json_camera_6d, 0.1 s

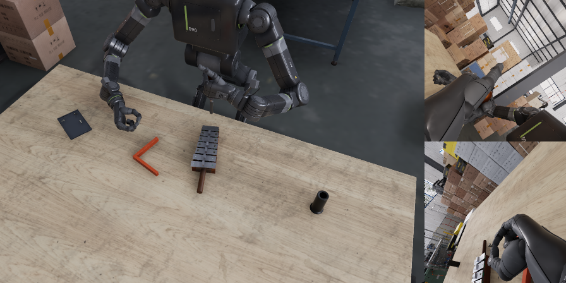R -273 -65 1272, 93 31 -19, -36 84 -41, 0, tips 18 37 106, 20 51 108, 6 45 65, -10 42 57, -22 41 52. L -21 -258 1175, -36 -83 43, 92 -23 33, 0, tips 69 -94 79, 22 -33 70, 5 -29 61, -12 -28 58, -29 -50 72. Base. Camera 1083, 1 -64 -77
{"right": {"position": [-0.273, -0.065, 1.272], "rotation": [-0.029, -0.451, -0.892, -0.357, 0.839, -0.412], "gripper": 0.000, "thumb": [0.018, 0.037, 0.106], "index": [0.020, 0.051, 0.108], "middle": [0.006, 0.045, 0.065], "ring": [-0.010, 0.042, 0.057], "little": [-0.022, 0.041, 0.052]}, "left": {"position": [-0.021, -0.258, 1.175], "rotation": [0.176, -0.514, -0.839, 0.916, -0.226, 0.330], "gripper": 0.000, "thumb": [0.069, -0.094, 0.079], "index": [0.022, -0.033, 0.070], "middle": [0.005, -0.029, 0.061], "ring": [-0.012, -0.028, 0.058], "little": [-0.029, -0.050, 0.072]}, "base": [0.000, 0.000, 0.000]}

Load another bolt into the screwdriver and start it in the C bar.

{"right": {"position": [-0.230, -0.054, 1.264], "rotation": [-0.115, -0.530, -0.840, -0.244, 0.835, -0.493], "gripper": 0.000, "thumb": [0.018, 0.041, 0.104], "index": [0.020, 0.048, 0.105], "middle": [0.006, 0.045, 0.065], "ring": [-0.011, 0.042, 0.057], "little": [-0.021, 0.041, 0.052]}, "left": {"position": [-0.020, -0.258, 1.175], "rotation": [0.174, -0.518, -0.837, 0.916, -0.225, 0.331], "gripper": 0.000, "thumb": [0.064, -0.096, 0.080], "index": [0.022, -0.035, 0.064], "middle": [0.005, -0.033, 0.058], "ring": [-0.012, -0.030, 0.054], "little": [-0.029, -0.050, 0.072]}, "base": [0.000, 0.000, 0.000]}
